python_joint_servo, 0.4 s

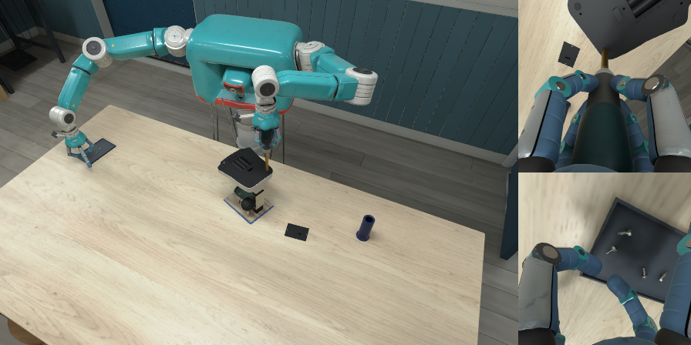R joints 55 80 -89 65 -70 56 28, 415 -627 33, 0 0 -100, -79 61 0, 12, tips 0 -13 111, 94 0 111, 0 13 111, -92 0 112. L joints 92 59 -64 102 -75 101 -45, 442 210 349, 0 1 -100, -34 -94 -1, 22, tips 0 17 123, 16 0 123, 0 -19 122, -18 0 122. Torso joints 452. Base. Camera 1212 430 1079, -64 -21 -74, -29 96 -1
right.servo_j([0.965, 1.396, -1.562, 1.130, -1.230, 0.972, 0.488])
right.gripper.move(0.012)
right.move_thumb(0.000, -0.013, 0.111)
right.move_index(0.094, 0.000, 0.111)
right.move_middle(0.000, 0.013, 0.111)
right.move_ring(-0.092, 0.000, 0.112)
left.servo_j([1.610, 1.030, -1.110, 1.778, -1.316, 1.771, -0.790])
left.gripper.move(0.022)
left.move_thumb(0.000, 0.017, 0.123)
left.move_index(0.016, 0.000, 0.123)
left.move_middle(0.000, -0.019, 0.122)
left.move_ring(-0.018, 0.000, 0.122)
torso.move(0.452)
base.move(0.000, 0.000, 0.000)

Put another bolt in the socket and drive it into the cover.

right.move_index(0.097, 0.000, 0.108)
right.move_ring(-0.096, 0.000, 0.108)
left.servo_j([1.601, 1.030, -1.113, 1.784, -1.323, 1.763, -0.789])
left.gripper.move(0.008)
left.move_thumb(0.001, -0.004, 0.110)
left.move_index(-0.015, -0.007, 0.101)
left.move_middle(0.001, 0.014, 0.099)
left.move_ring(0.011, -0.008, 0.103)
